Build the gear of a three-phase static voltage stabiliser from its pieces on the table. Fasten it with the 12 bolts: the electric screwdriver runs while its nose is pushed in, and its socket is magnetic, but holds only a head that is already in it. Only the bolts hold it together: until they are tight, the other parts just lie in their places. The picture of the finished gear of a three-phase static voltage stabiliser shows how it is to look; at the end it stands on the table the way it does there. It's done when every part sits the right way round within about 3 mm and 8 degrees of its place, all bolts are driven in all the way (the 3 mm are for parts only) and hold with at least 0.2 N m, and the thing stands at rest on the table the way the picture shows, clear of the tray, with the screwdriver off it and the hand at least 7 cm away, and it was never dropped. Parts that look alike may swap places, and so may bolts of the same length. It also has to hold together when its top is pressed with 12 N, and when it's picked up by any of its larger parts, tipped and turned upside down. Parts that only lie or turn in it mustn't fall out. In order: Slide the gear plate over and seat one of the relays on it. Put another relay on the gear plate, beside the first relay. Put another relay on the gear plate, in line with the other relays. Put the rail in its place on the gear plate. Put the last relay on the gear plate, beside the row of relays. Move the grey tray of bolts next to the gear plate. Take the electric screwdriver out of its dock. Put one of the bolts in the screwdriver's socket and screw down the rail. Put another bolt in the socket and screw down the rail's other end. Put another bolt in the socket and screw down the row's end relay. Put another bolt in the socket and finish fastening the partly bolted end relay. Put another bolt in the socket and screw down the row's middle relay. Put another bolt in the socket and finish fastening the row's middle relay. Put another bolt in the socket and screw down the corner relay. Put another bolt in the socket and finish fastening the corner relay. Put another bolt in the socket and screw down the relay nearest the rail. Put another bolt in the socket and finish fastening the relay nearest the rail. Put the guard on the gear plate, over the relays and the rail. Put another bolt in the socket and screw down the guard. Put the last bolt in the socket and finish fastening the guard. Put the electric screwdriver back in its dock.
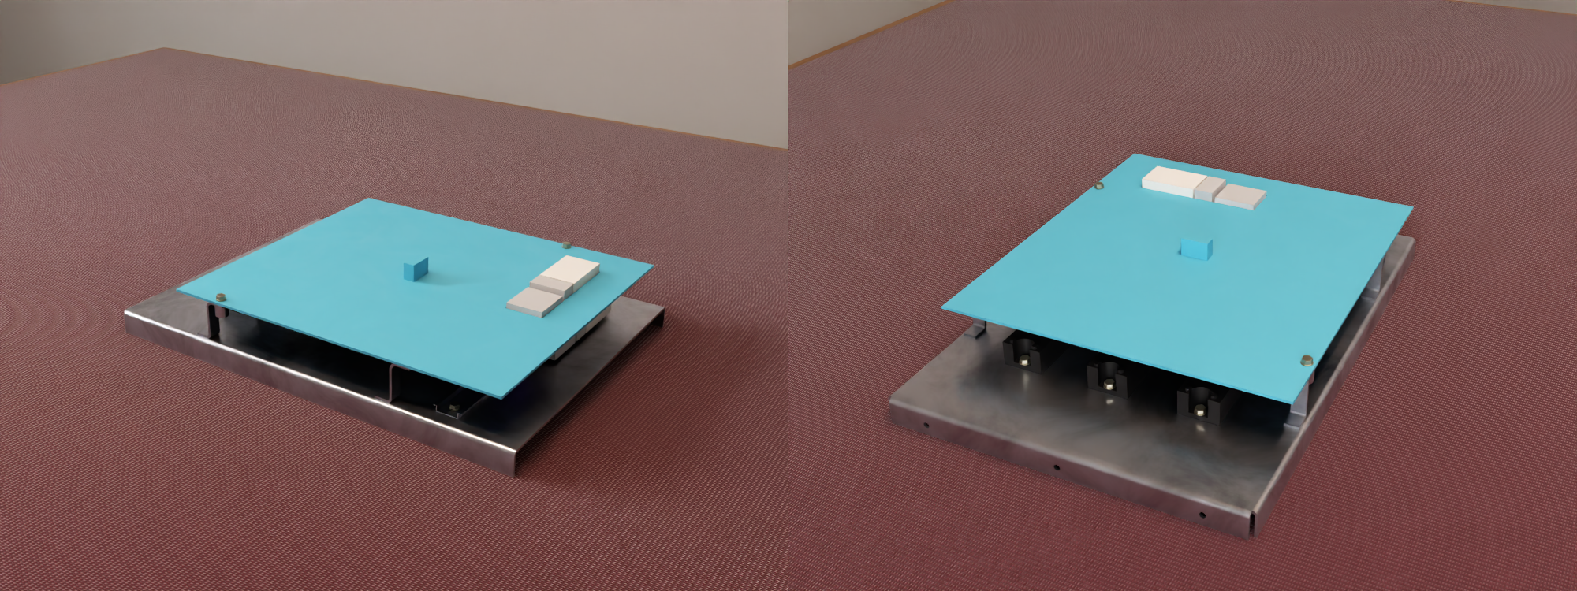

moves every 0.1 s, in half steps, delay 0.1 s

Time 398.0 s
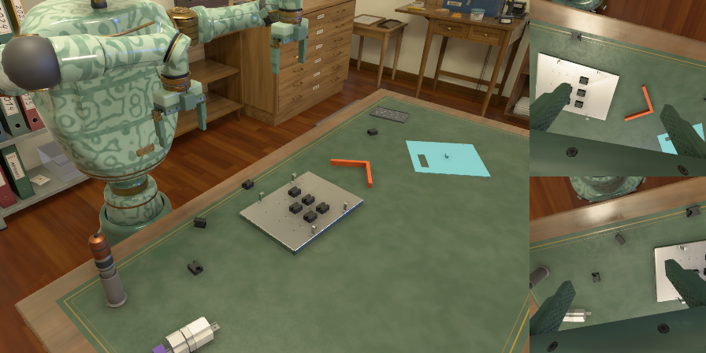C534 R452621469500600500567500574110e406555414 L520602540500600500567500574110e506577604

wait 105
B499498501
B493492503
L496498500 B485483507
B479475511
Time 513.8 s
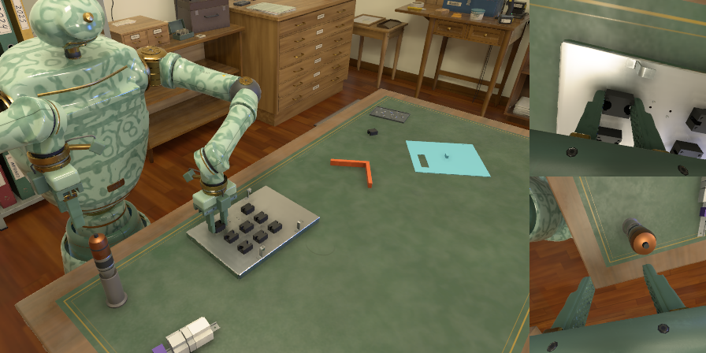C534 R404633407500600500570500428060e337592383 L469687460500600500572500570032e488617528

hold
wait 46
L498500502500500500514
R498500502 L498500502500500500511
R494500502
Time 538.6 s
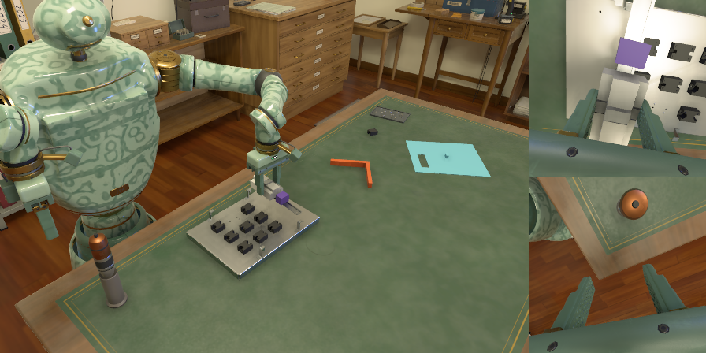C534 R399633401500600500561500421060e332592384 L506667481500600500426500433047e503618555

B500501513
hold
hold
hold
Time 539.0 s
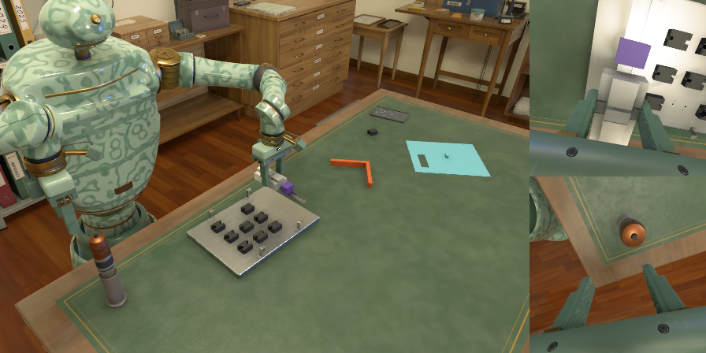C534 R403633403500600500564500423060e335592383 L507667486500600501428501430047e503618558

hold
hold
hold
hold
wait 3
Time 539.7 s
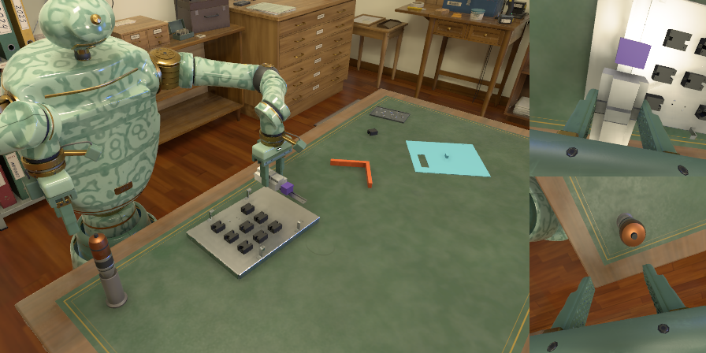C534 R403633403500600500564500423060e335592383 L507667486500600501428501430047e503618558

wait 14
L502504502
L506514502498500500500
L506526500
L502538500
L498536500
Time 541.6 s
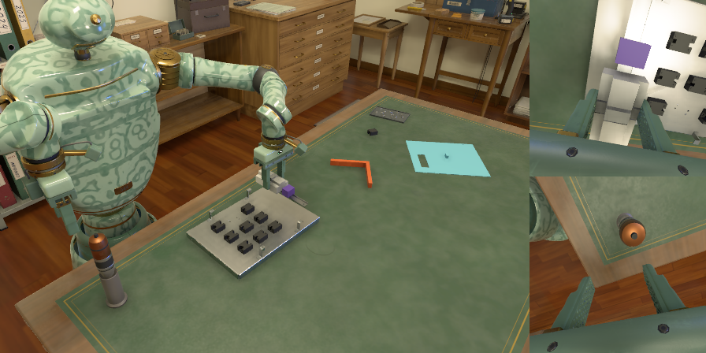C534 R403633403500600500564500423060e335592383 L508672486500600500428500430047e502621559

L498526500
L500514502
L500504502
hold
